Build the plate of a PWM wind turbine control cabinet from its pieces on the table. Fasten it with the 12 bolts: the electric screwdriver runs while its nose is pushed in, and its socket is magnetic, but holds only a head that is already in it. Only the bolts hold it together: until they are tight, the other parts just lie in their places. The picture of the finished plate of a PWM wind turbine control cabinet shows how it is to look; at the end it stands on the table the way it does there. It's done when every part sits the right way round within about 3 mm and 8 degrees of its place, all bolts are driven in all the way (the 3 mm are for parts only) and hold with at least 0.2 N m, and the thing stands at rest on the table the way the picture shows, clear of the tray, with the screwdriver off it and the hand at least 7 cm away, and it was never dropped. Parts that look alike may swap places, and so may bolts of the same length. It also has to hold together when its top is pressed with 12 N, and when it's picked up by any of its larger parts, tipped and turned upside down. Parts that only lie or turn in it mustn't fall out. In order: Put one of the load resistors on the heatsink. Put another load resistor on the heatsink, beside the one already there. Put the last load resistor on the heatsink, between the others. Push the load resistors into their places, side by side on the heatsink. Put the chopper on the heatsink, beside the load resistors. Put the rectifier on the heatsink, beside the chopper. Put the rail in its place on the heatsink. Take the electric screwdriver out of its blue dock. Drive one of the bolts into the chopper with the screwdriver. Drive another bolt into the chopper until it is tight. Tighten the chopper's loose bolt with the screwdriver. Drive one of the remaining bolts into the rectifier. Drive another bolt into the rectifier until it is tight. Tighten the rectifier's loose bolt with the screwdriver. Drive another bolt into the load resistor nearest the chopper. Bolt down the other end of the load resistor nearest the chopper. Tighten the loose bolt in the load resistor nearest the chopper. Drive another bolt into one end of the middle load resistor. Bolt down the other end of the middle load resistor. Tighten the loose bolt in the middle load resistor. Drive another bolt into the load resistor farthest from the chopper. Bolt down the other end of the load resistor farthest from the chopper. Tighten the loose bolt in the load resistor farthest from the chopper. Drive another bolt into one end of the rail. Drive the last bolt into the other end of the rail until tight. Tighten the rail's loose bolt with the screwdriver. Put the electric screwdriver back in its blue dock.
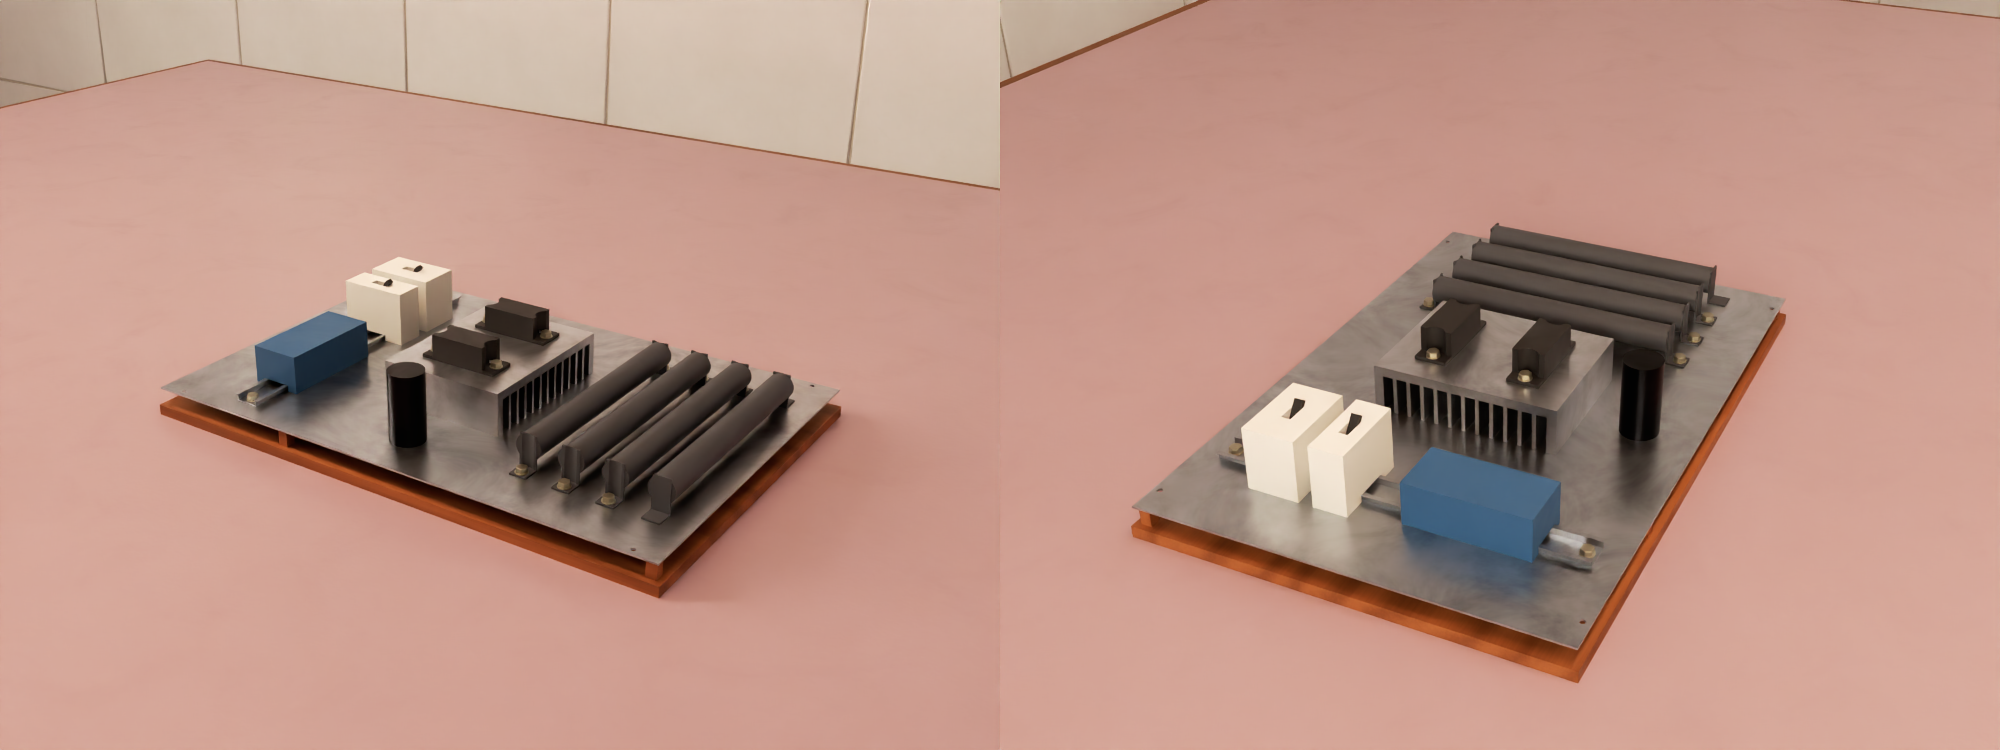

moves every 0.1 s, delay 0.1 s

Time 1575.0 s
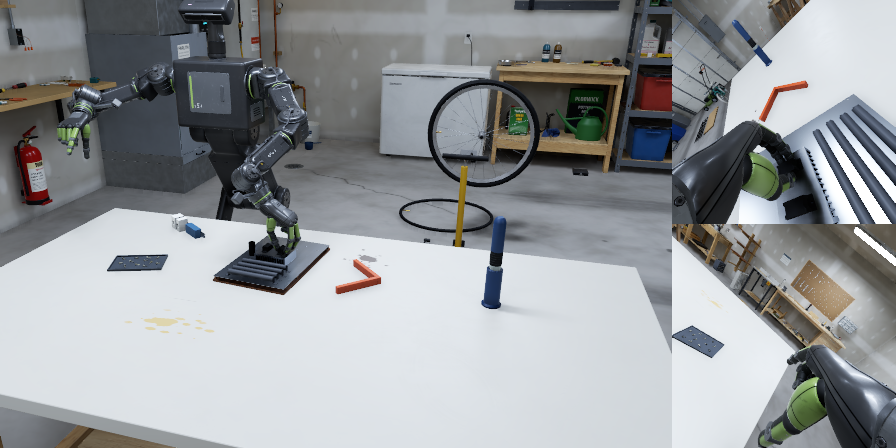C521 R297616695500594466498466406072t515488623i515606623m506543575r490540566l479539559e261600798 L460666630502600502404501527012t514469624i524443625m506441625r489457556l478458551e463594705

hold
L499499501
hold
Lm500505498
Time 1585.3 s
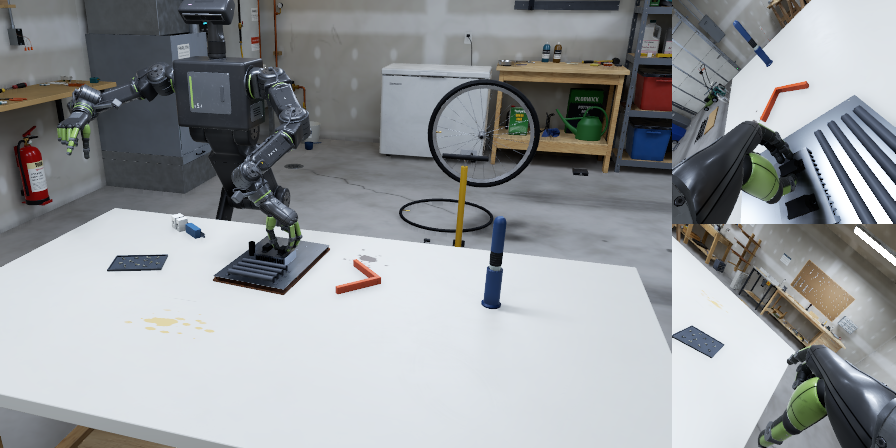C521 R297616695500594466498466406072t515488623i515606623m506543575r490540566l479539559e261600798 L460665631502600502404501527021t515473624i524438625m506436625r489457556l479458551e464594705

L500488501l500501505
L500484502r500501506l500501505
L500482501r500501505l500501504e504489499
L500481501l500501503
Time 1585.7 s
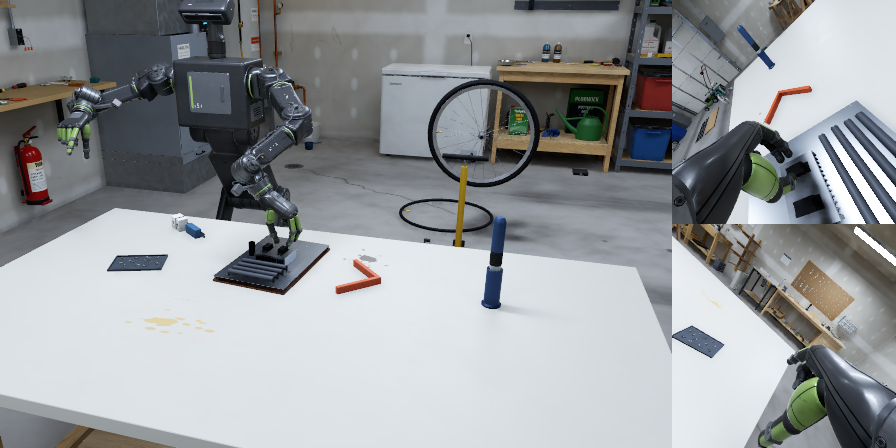C521 R297616695500594466498466406072t515488623i515606623m506543575r490540566l479539559e261600798 L460659631502600502404501527022t515472624i524435625m506435625r490459563l479460557e466592705

L501486501l500501502
hold
hold
hold
hold
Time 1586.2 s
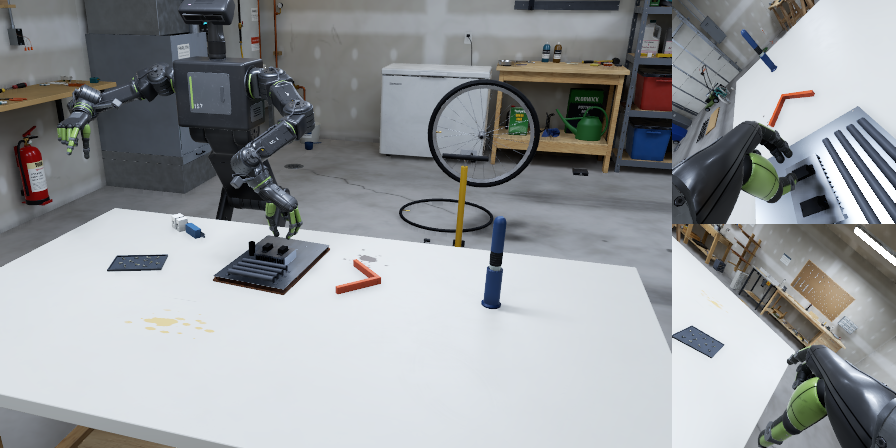C521 R297616695500594466498466406072t515488623i515606623m506543575r490540566l479539559e261600798 L460655631502600502404501527022t515472624i524435625m506435625r490460566l479461559e467588705

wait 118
Ri501500500m500500501
Ri503500500m500502513
Ri506500501m499517536
Ri507500501m499540546
Rm501552533
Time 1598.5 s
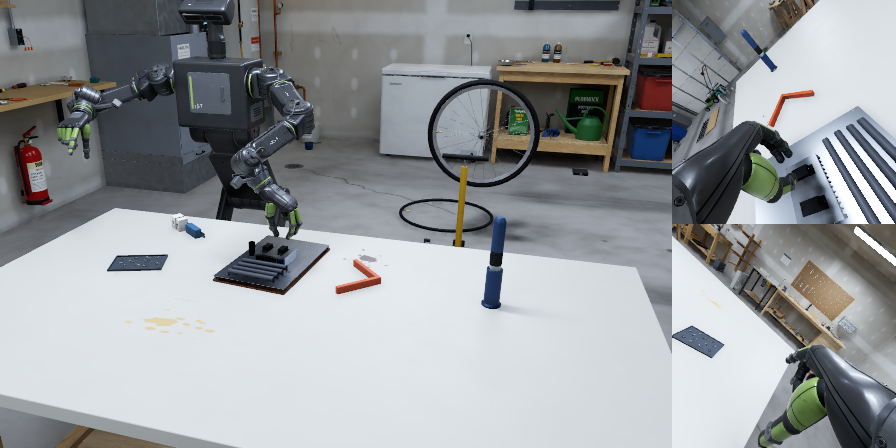C521 R297616695500594466498466406076t515488623i520606624m505551603r490540566l479539559e261600798 L460655631502600502404501527022t515472624i524435625m506435625r490460566l479461559e467588705

Rm502539514
Ri501500500m501524501
Rm500513499
Rm500507499
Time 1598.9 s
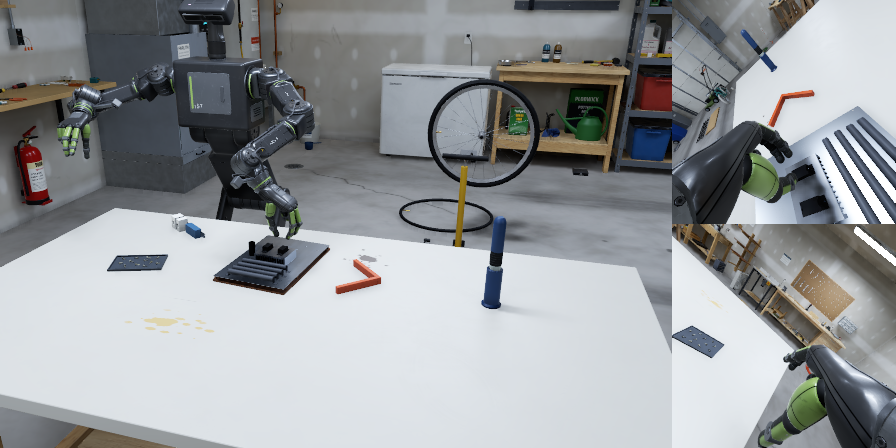C521 R297616695500594466498466406096t515487623i523606624m506602626r490540566l479539559e261600798 L460655631502600502404501527022t515472624i524435625m506435625r490460566l479461559e467588705

hold
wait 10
R504502501501499499500t500501500i500499500m500499500 L498493502500501500500
R512507501503496497500 L496482504499504500500
R520511501505493495500t500503501i500499500m500497500 L492476507498508500500
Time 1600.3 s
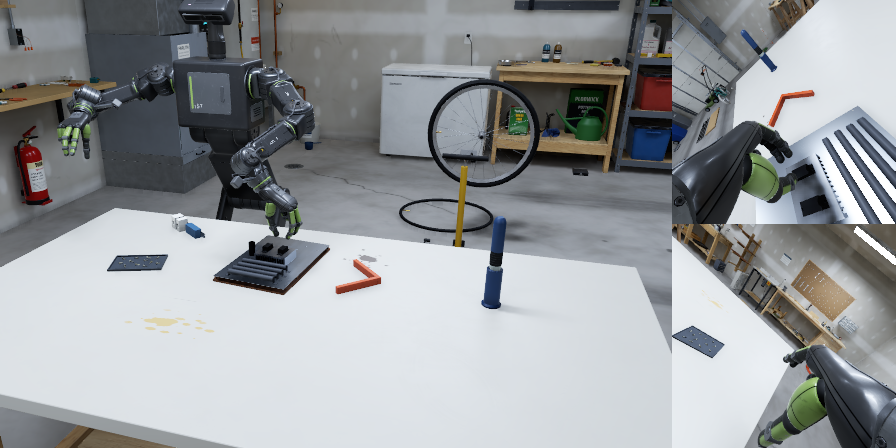C521 R297617695501594466499466406096t515488623i524604625m506606625r490540566l479539559e261601798 L459654631502600502404501527022t515472624i524435625m506435625r490460566l479461559e468588705

R525513500507491494500 L488477509498512500500
R528515499508490492500t500506501 L484479511497516499500
R530516499509489491500t500510502i500501500m500497501r500500499l500500499 L484481511496517499500
R531516500509488491500t500516502i500498500m500494501r500500497l500500497 L484484512497517499500
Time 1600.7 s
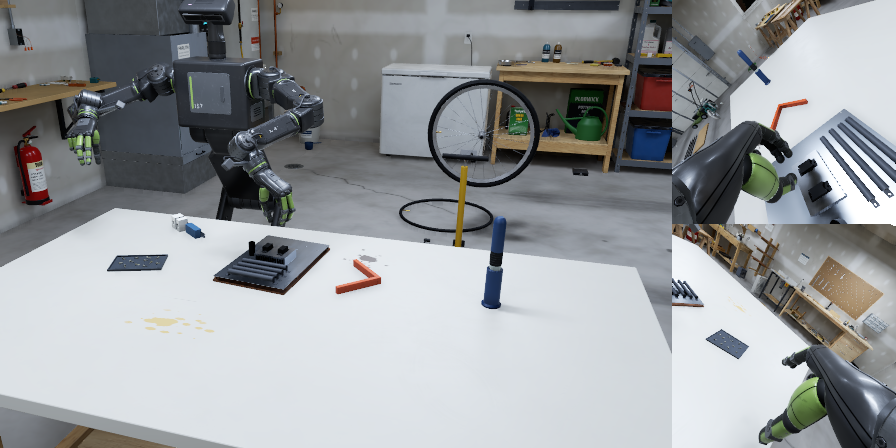C521 R308623695513596477508476403094t515492624i523599626m506603625r490540566l479539559e263604793 L454645634503600498410503544022t515472624i524435625m506435625r490460566l479461559e476584707

R531516500509488492500t500522502i500493502m500490501l501500497 L485486512497518499500e515491507
R531517499509489492500t500521500i500491501m500490500r500500497 L484487512496518499500
R531516498509489491500t501518499i500491501m500490500r500500497l501501498 L484488512497517499500
R532517499509489491500t500505498i500496499m500496499r500500497l500500498 L484489511497517499500
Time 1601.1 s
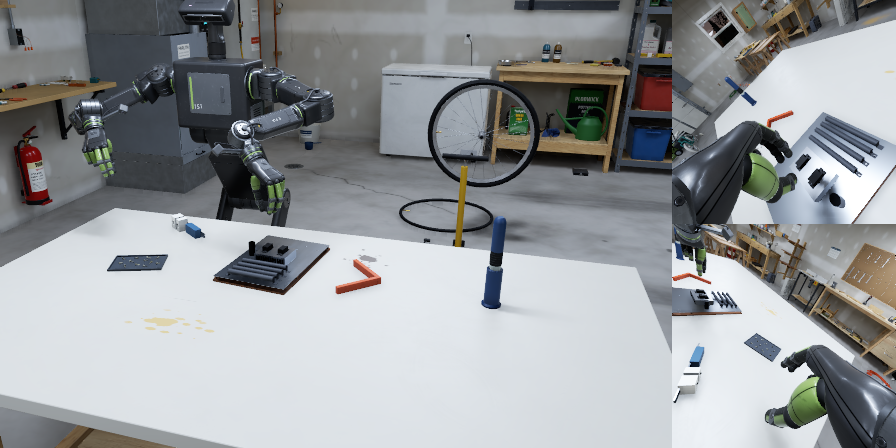C521 R322630696528596494523488403063t515515626i523593628m506593626r490540563l479539556e267608785 L447639638503600491425508565022t515472624i524435625m506435625r490460566l479461559e483580711

R531518500509489491500t499479499i501505498m500504500r500501504l500500504 L486489511497518499500
R531518501509488491500t499479499i501505498m500504500r500501504 L486488512496518499500
R531518501509488491500r500501504l500500504 L486488512496518499500
R531518501509489492500t500498499i500498499m500498499r500500502 L485489511497518499500
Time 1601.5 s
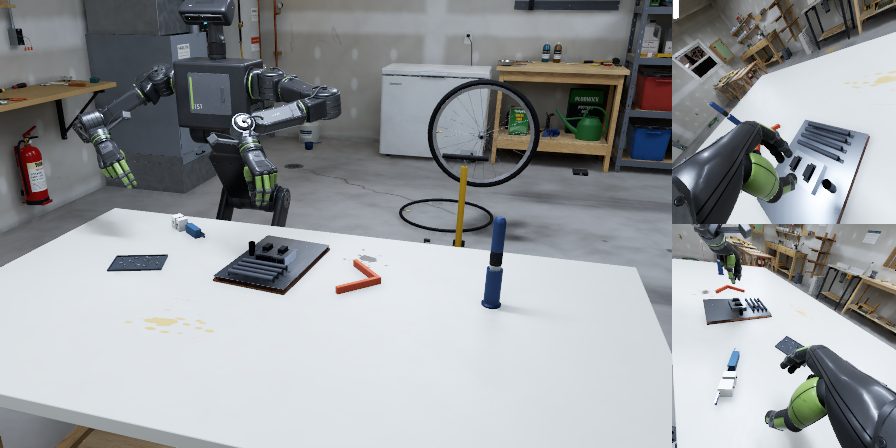C521 R336638696540591514538497408071t515506625i524592626m506592626r490541564l479539559e274614776 L440634643502599486445513582022t515472624i524435625m506435625r490460566l479461559e489579715

R531518500509489492500 L484489510497517500500
R531518499509489491500i499500500m500500499 L484489511496517500500e509494507
R532520500509489491500t500507500i500498500m500497500r500500499l500500499e527509478 L484489511496518499500
R531522500508489492500t501514500i500494500m500493500r500500497l500500497 L484488511497518499500
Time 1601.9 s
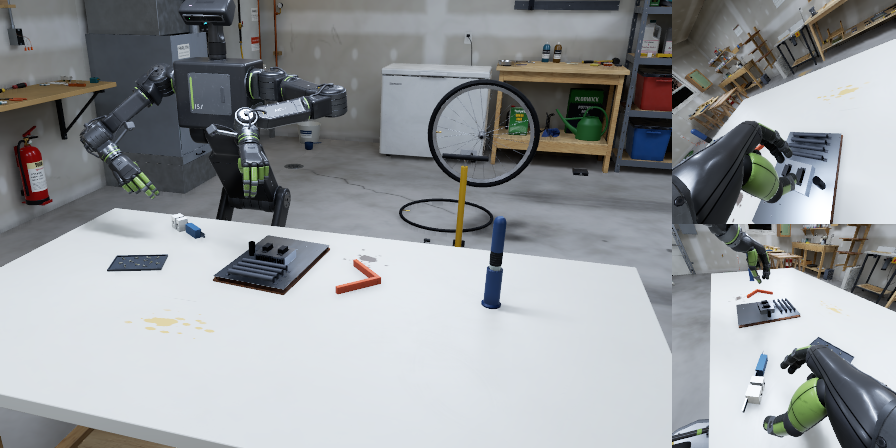C521 R350646696547582534554504416072t515503624i524591625m506591625r490541566l479539560e284619767 L434630647499598480469519593022t515472624i524435625m506435625r490460566l479461559e493577719

R529522500507491493500t501522498i500489500m500489499 L485487510497517499500
R524525501506493494500t501513499m500492499r500500497l500500497 L485490511496518499500
R514522500504496497500t499491500i500501500m500502501r500500502l500500502 L485488511496518499500
R505516501502498499500t499485501r500500502l500500502 L484488512496518499500
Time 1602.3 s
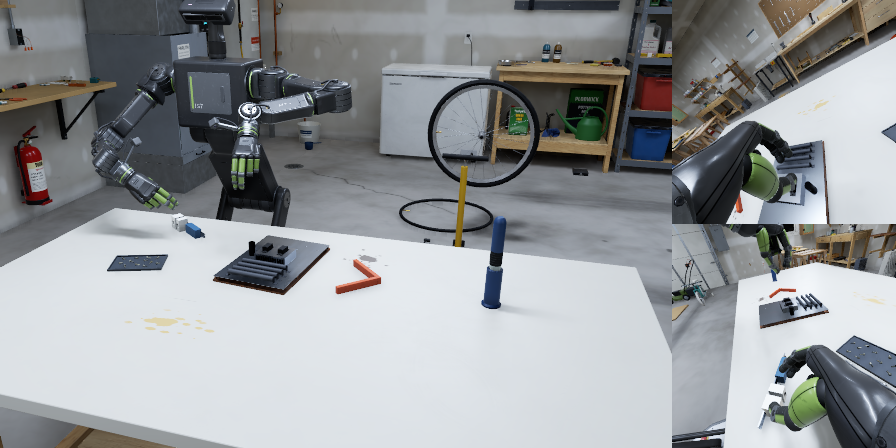C521 R363656697549571550566507425043t516523623i523581625m506581624r490541563l479539557e296623760 L427625650495597476495524597022t515472624i524435625m506435625r490460566l479461559e497575722

R501506501 L484488513496517499500
R499501501r500500501l500500501 L483488513497517499500
R499499501499500500500 L483487512497518499500
L483487511497517500500
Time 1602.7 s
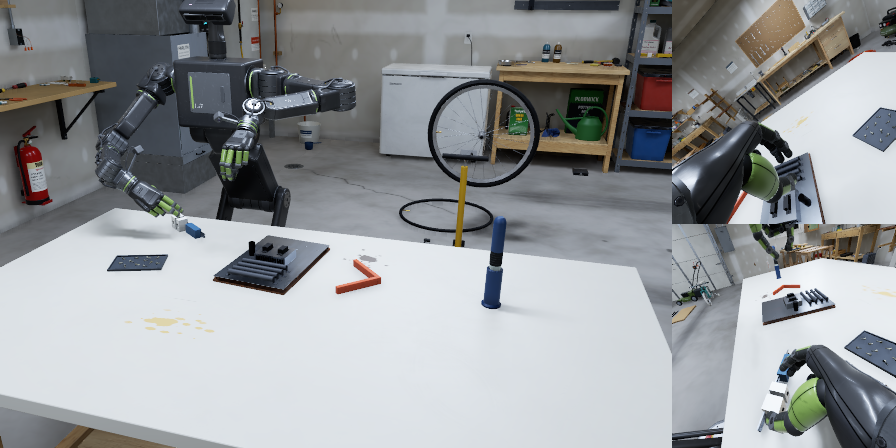C521 R364660697549570552567507426062t515508624i524585625m506586626r490541565l479539559e299624759 L420620655490596472521529593022t515472624i524435625m506435625r490460566l479461559e500574725

L485489511497516500500
L487491510497514499500
L490492508497511499500
L493493506498507500500
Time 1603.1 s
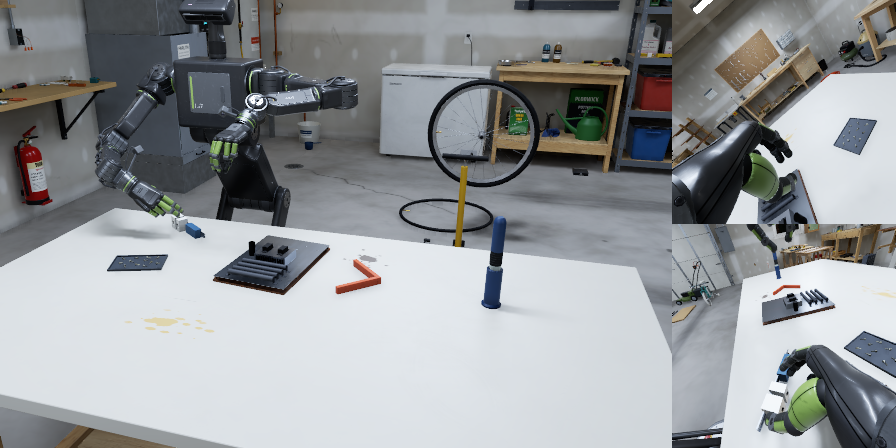C521 R364660697549570552567507427062t515508624i524585625m506586626r490541566l479539559e299624759 L413616659484594471543533584022t515472624i524435625m506435625r490460566l479461559e501573727

hold
hold
hold
hold
hold
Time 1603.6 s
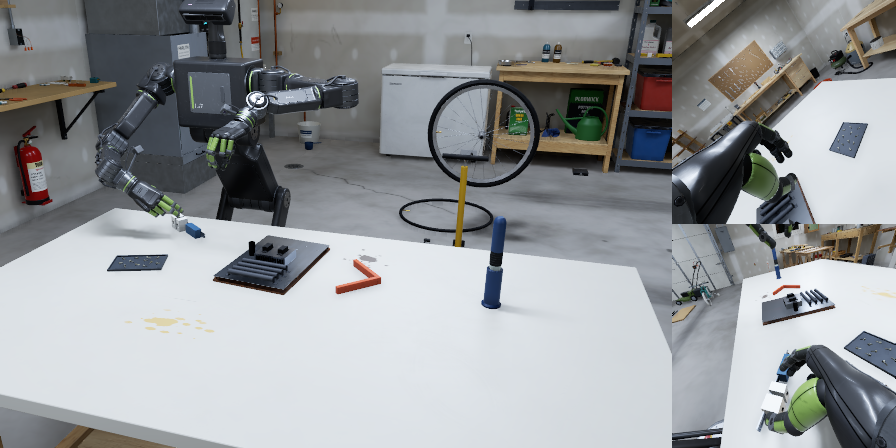C521 R364660697549570552567507426062t515508624i524585625m506586626r490541566l479539559e299624759 L411615660482594471548534581022t515472624i524435625m506435625r490460566l479461559e501573727

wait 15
R499506501
R499515500
R501519502
R502517504
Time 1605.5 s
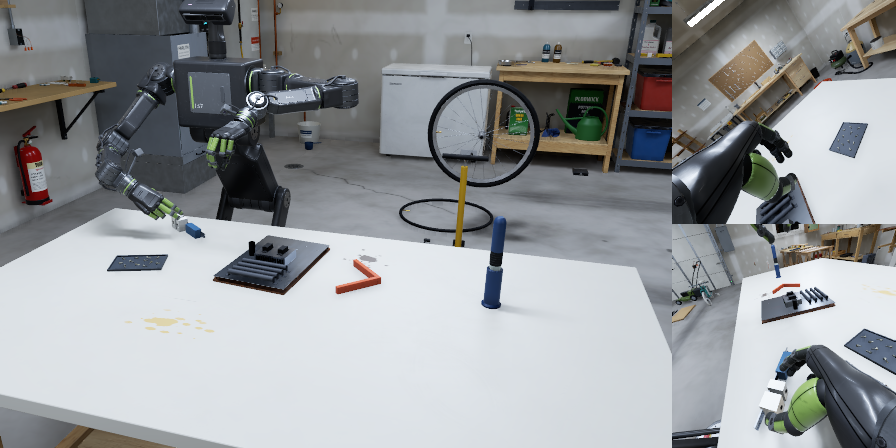C521 R364664697549570552567507427062t515508624i524585625m506586626r490541566l479539559e300625759 L411615660482594471548534581022t515472624i524435625m506435625r490460566l479461559e501573727

R503512506
R503507505
R503505505
R503504505
